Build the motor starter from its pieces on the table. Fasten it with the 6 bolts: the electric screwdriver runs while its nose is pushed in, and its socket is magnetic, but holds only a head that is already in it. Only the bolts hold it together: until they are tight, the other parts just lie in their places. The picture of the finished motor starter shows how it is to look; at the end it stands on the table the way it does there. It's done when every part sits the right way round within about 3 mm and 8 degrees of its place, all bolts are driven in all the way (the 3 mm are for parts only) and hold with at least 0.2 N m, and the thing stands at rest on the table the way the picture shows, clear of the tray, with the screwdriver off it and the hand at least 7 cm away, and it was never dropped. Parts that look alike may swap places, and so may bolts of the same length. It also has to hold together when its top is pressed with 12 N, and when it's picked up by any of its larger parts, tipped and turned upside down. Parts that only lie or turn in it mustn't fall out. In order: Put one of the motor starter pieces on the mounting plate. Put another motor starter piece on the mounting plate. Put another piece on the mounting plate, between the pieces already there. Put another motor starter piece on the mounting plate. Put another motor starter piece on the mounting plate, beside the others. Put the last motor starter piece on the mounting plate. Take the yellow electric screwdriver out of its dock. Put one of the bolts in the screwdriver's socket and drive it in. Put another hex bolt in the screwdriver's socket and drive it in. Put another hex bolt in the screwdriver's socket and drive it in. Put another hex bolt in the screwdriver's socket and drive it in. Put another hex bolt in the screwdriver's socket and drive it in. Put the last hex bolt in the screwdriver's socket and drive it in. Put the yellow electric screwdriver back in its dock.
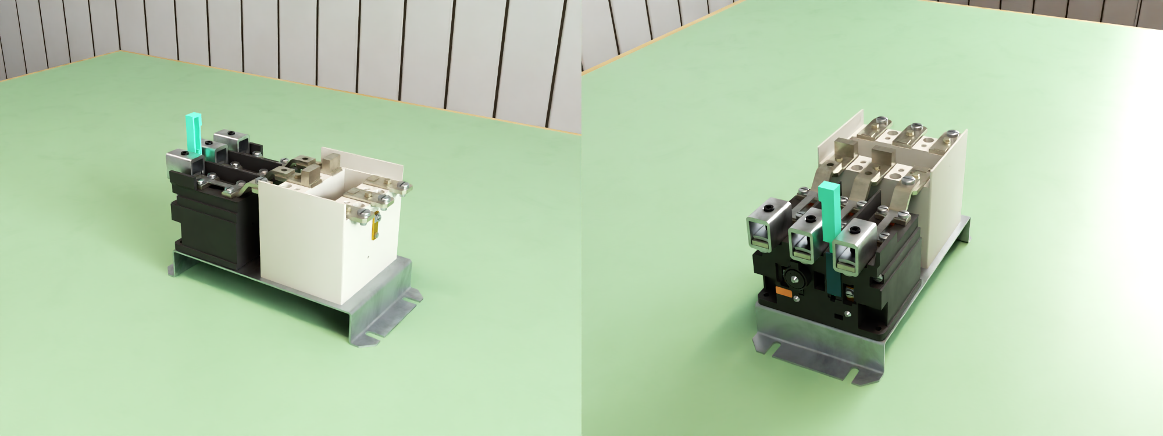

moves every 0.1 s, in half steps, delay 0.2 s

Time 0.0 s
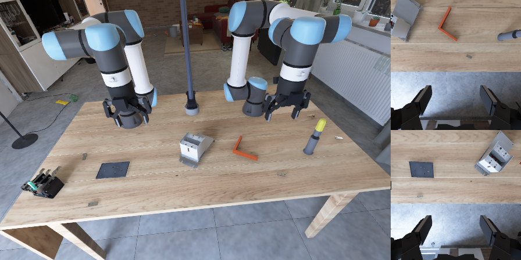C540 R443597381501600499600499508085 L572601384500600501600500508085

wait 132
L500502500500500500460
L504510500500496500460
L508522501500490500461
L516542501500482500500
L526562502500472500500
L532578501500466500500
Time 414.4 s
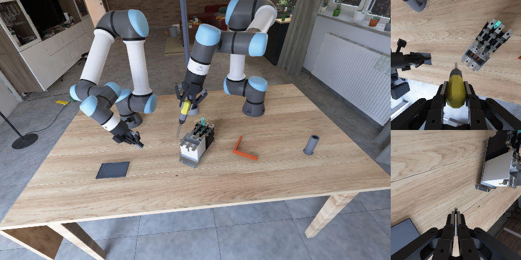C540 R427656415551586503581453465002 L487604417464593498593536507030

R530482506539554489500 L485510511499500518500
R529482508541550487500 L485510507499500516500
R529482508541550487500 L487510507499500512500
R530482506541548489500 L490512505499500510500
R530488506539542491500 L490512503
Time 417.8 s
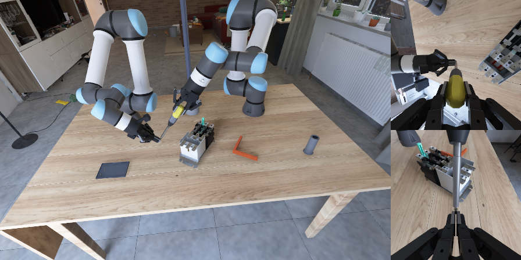C540 R448652419571570505508499400002 L478612421443582497582557507030

L498500498
L500500500
hold
L500500504
hold
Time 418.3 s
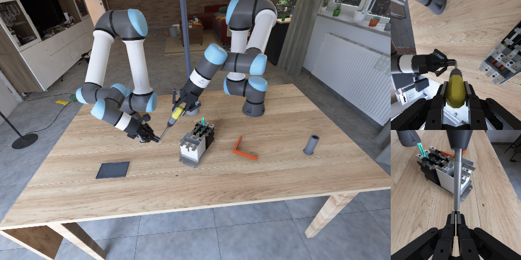C540 R448652419571570505508499400002 L478613421443582497582557506030

R500500500500502500500 L498498502
L498498498
hold
L500500500
hold
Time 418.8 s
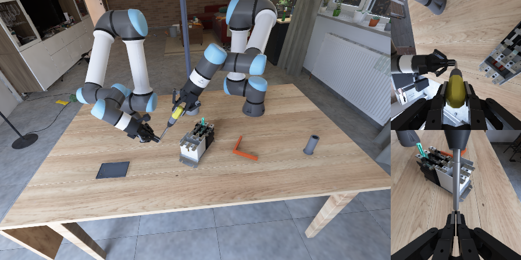C540 R448652419571570504507499400002 L477613421443582497582557507030

hold
hold
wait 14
L500500500498504500500
L500500500488516501500
L500500500480528500500
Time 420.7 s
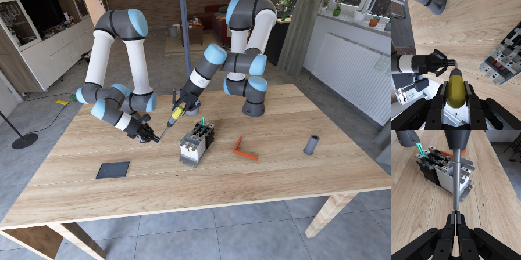C540 R448652419571570504507499400002 L478613421443582497582557506030

L500500500478532498500
L500500500482526499500
L500500500490514501500
hold
hold
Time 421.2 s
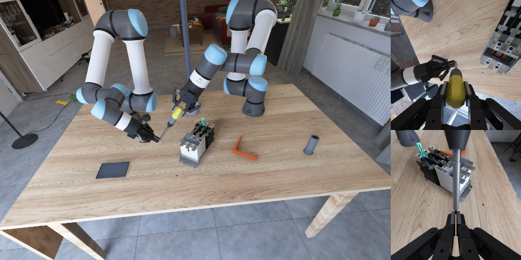C540 R448652419571571504507499400002 L478614421443582497580555479030

hold
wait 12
L498500502494510500500
L500500502484522501500
L500500502480530500500
L500500500480532500500
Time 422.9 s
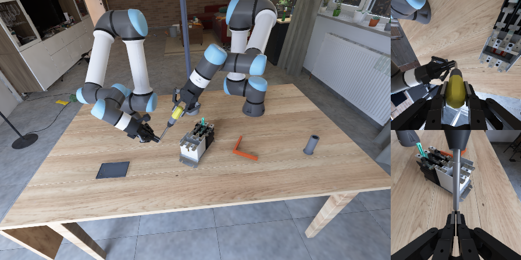C540 R448652419571571504507499400002 L478614421443582497579554472030

L498500500486522501500
L500498500494510502500
L500498500
hold
hold
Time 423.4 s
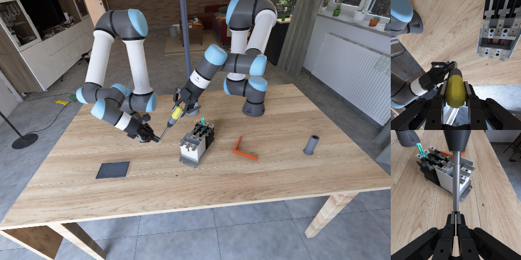C540 R448652419571570504507499400002 L478614421443582496572549451030

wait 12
R500502500500500500514
R500502500500500500505
hold
hold
hold
hold
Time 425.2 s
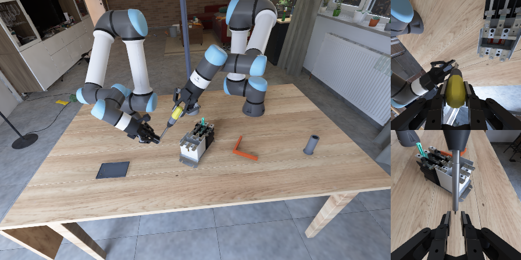C540 R448652419571570504507499400020 L478614421442582497572549451030

hold
hold
L502496500
L504494500
L506490500
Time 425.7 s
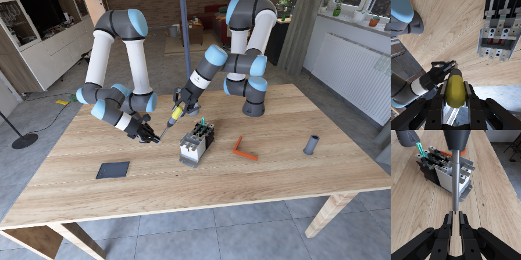C540 R448652419571570504507499400011 L478614421442582497572549451030

L508486501500500500500
L510484501
L510484501
L510486501
L506490500
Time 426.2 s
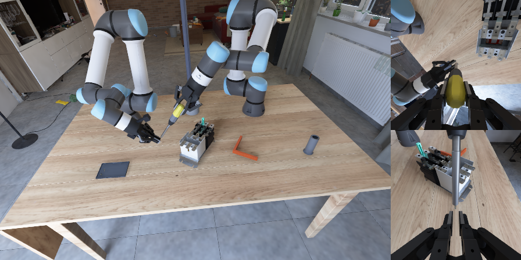C540 R448652419571570504507499400011 L480611421442582497572549451030

L502494500
hold
hold
hold
hold
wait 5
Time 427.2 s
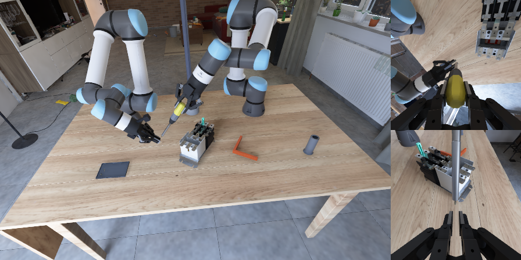C540 R448652419571570504507499400011 L481610422442582497572549451030

hold
hold
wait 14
L502498500500500500500
L508494501502496494500
L514488501507490487500
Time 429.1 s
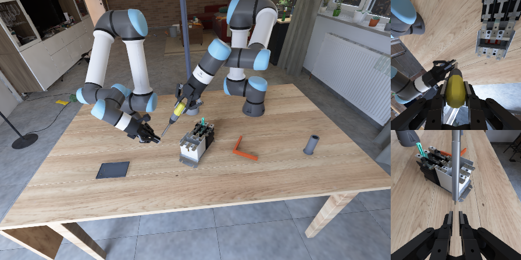C540 R448652419571570504507499400011 L481610422442582497572549451030

L526482504514478477500
L540480507519468465500
L551480510519462457500
L559484513520456453500
L557492511516458455500
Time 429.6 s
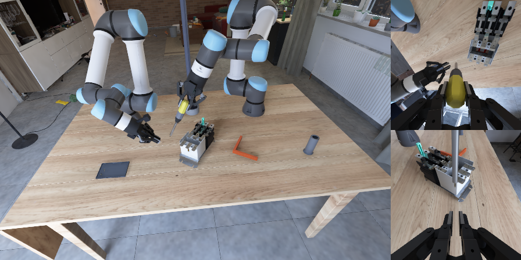C540 R448652419571570504507499400011 L486607423458591498586539467030

L553502510509462459500
L539514509507470468500
L526520506504480478500
L514520501
L506516500500498496500
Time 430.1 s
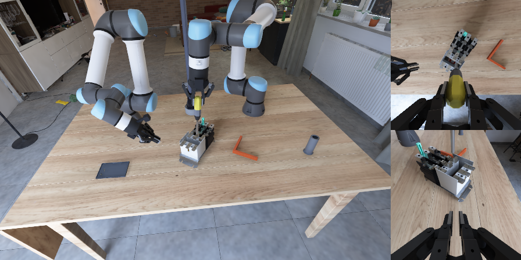C540 R448652419571570504507499400011 L500606426495600500600505504030

hold
L500502500
hold
hold
hold
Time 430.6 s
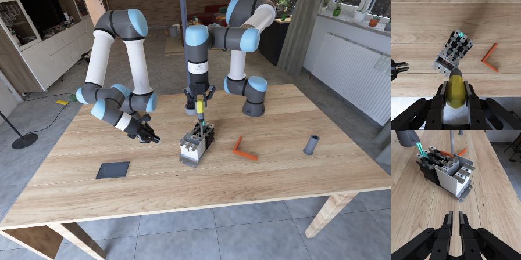C540 R448652419571570504507499400011 L502610426500600501600500508030

hold
hold
hold
hold
hold
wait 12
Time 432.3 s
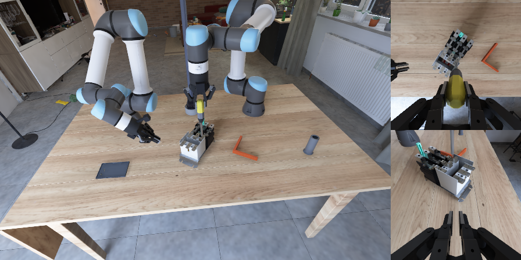C540 R448652419571570504507499400011 L502610426500600501600500508030

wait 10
L498500500
L498504500
L500506500
L500506500
L500506500
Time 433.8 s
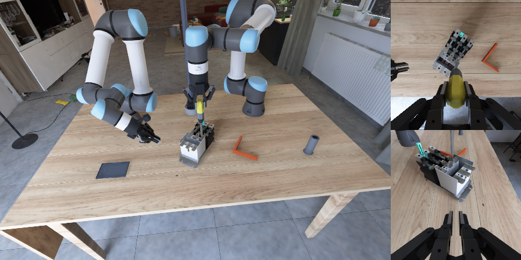C540 R448652419571570504507499400011 L502610426500600501600500508030

hold
L500502502
L500502502
hold
hold
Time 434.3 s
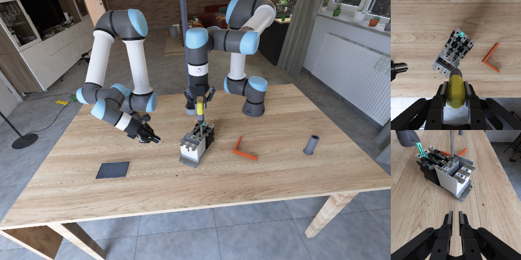C540 R448652419571570504507499400011 L502612426500600501600500508030

L500500500
hold
L500500500
L500502500
hold
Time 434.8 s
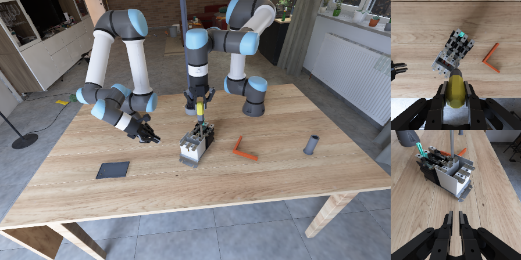C540 R448652419571570504507499400011 L502612426500600501600500508030

hold
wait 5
L500500500
L500506500
L500510500
L500510500
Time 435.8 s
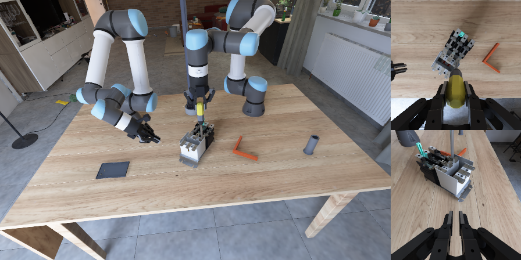C540 R448652419571570504507499400011 L502613426500600501600500508030

L500510500
hold
hold
hold
hold
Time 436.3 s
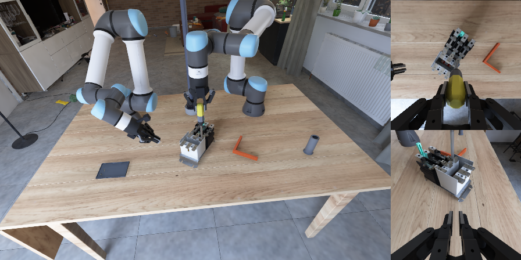C540 R448652419571570504507499400011 L502614426500600501600500508030

hold
hold
hold
L500508502
hold
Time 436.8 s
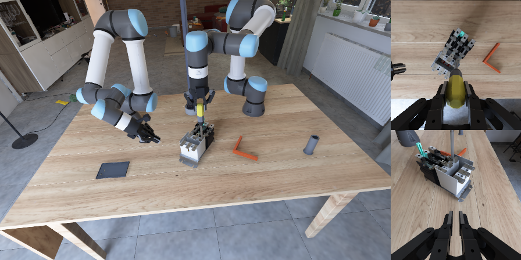C540 R448652419571570504507499400011 L502614426500600501600500508030

L500508500
L500510500
hold
R498500500498498502503
R488504497494494504500
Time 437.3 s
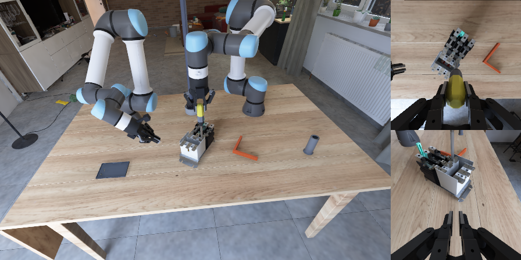C540 R448652419571570504507499400011 L502615426500600501600500508030

R474508494487486507500
R452514492477476512500 L500510502
R435518489468464518500
R419522485464456523500
R411524481462450525500
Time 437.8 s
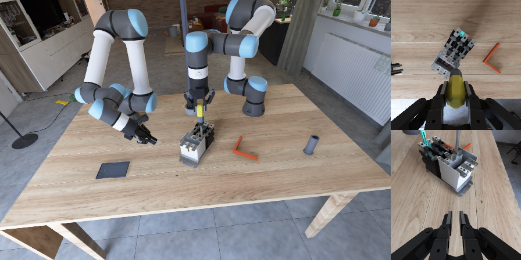C540 R442654418566575504518489402014 L502615426500600501600500508030

R409526481464446527500 L500510500
R409526481466444527500
R409524481470442528500
R405526480472440530500
R407526481476440528500
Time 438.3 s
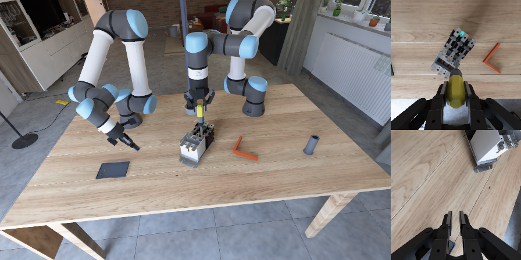C540 R419660413547588503563469429014 L502615426500600501600500508030

R405526478478438528500
R405524478479438530500
R407526481483438531500 L500510502
R411528481488440529500
R421530484492446525500
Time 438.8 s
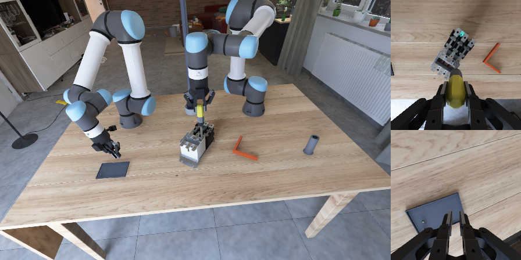C540 R393667408522598501596479482014 L502615426500600501600500508030

R439534487494458522500 L500508500
R461536491497472516500
R480532496499486510500 L500510500
R494524500
hold
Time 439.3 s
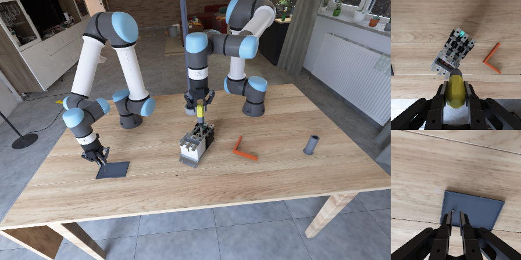C540 R375675404502600499597499526014 L502616426500600501600500508030

R500504498
hold
R500500500
hold
hold
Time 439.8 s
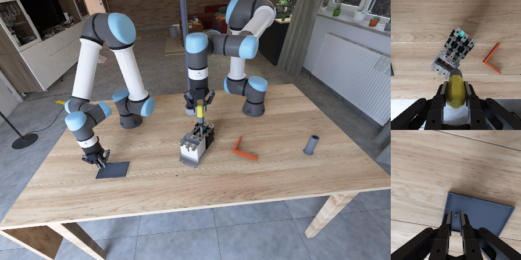C540 R374678404500600499596501527014 L502616426500600501600500508030

hold
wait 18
R500504500500508500500
R502510500500518500500
R502516500500522500500
R502520502498524500500
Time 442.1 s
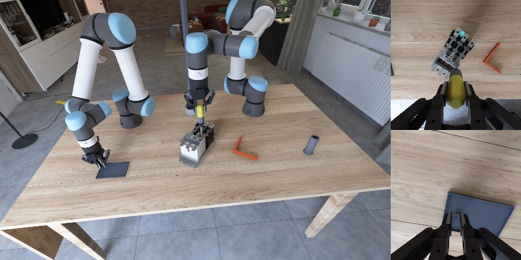C540 R374679404500600499597501525014 L502616426500600501600500508030

R502518502498518500500
R500512500
R500506498
R500506500
R500504500
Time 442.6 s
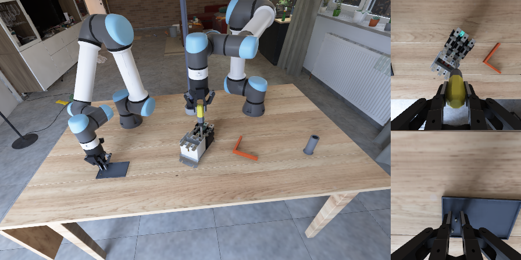C540 R374683404500600498600500509014 L502616426500600501600500508030

hold
R500504500502500500492
hold
R500504500500500500500
hold
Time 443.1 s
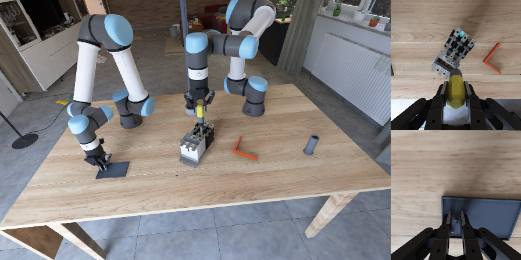C540 R375683404500600499600500509007 L502616426500600501600500508030

R500500502
R500496502500500500497
R500492502
R502488506
R503492510
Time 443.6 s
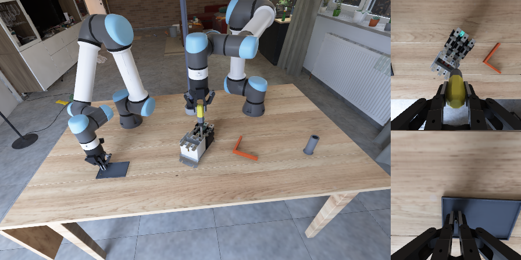C540 R374683405500600499600500509006 L502616426500600501600500508030

R503502510
R503510508
R502510504
R500506500500500500508
hold
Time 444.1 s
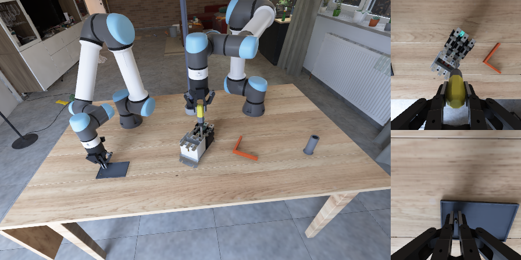C540 R375683407500600499600500509006 L502616426500600501600500508030

R500502500
hold
R500498500
R500496500
R500490498500496500500
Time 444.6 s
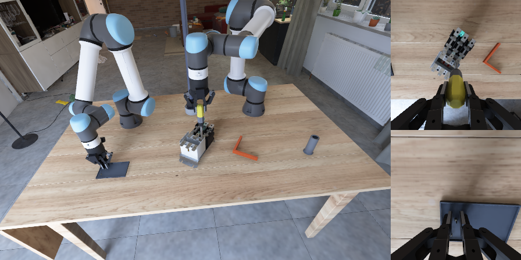C540 R375683407500600499600500509014 L502616426500600501600500508030

R503486492500488500503
R505484486500480500503
R505484482500472500503
R504488480500472500503
R503492484500476500503
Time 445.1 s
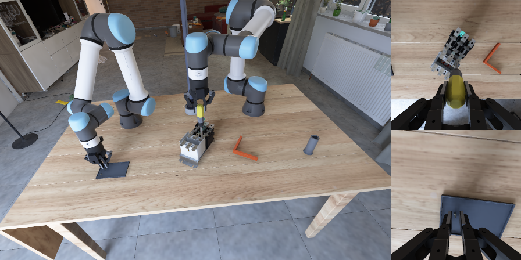C540 R376680405500600498598500520014 L502616426500600501600500508030

R503496490500484500497
R502498494
hold
hold
hold
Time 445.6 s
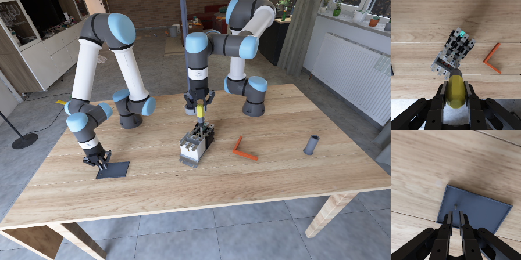C540 R377678401500600499594501535012 L502616426500600501600500508030

hold
hold
hold
hold
hold
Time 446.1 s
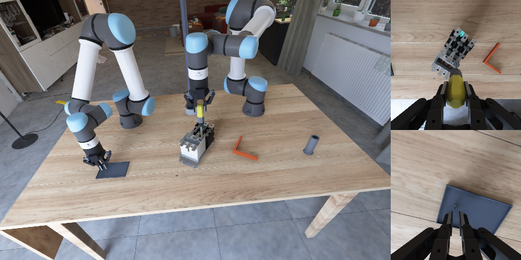C540 R377678401500600499594501535012 L502616426500600501600500508030

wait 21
R500504500
R500508500
R500512500
R498516500500502500500
R498518502
